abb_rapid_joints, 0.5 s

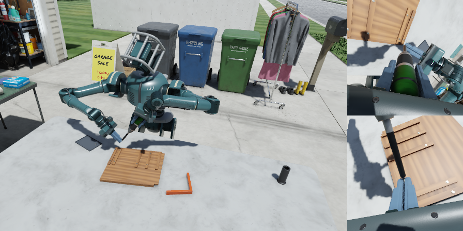R joints 82 51 -90 119 -76 46 -31, 386 -35 101, -1 71 -70, 100 0 0, 1. L joints 107 51 -87 116 -59 68 -99, 388 78 244, 0 -57 -82, 27 -79 55, 35. Torso joints 280. Base. Camera 1360 533 930, -83 -21 -51, -27 96 4
T_ROB_R: MoveAbsJ [81.5,50.5,-89.8,119.3,-76.3,45.5,-30.5], vmax, fine, tool0;
T_ROB_R: g_MoveTo 1.5;
T_ROB_L: MoveAbsJ [106.9,51.0,-86.9,115.5,-58.8,68.2,-99.5], vmax, fine, tool0;
T_ROB_L: g_MoveTo 34.9;
Set_torso [280.4];
Set_base [0.0,0.0,0.0];

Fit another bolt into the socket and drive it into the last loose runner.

T_ROB_R: MoveAbsJ [81.6,50.4,-89.8,119.4,-76.4,45.5,-30.3], vmax, fine, tool0;
T_ROB_R: g_MoveTo 0.0;
T_ROB_L: MoveAbsJ [111.5,51.4,-92.5,115.9,-56.5,65.2,-66.2], vmax, fine, tool0;
T_ROB_L: g_MoveTo 0.0;
Set_base [-0.1,0.0,0.0];
